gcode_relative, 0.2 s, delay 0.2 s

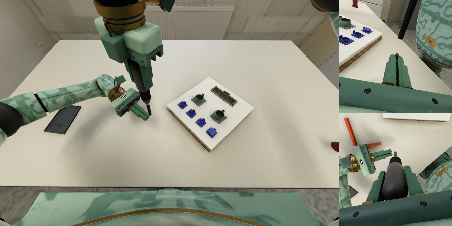R 398 69 301, 0 -1 -100, -57 -82 1, 34. L 410 93 107, -56 -80 -20, -82 56 7, 2. Base. Head 0 58. Camera 172 0 511, 53 0 -85, 0 -100 0

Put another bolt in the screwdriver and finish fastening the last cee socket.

T1 G91 G1 X0.3 Y0.2 Z-1.4 A0.0 B0.0 C0.0 S0.0
T2 G91 G1 X-0.1 Y-0.4 Z-0.1 A0.0 B0.0 C0.0 S0.0
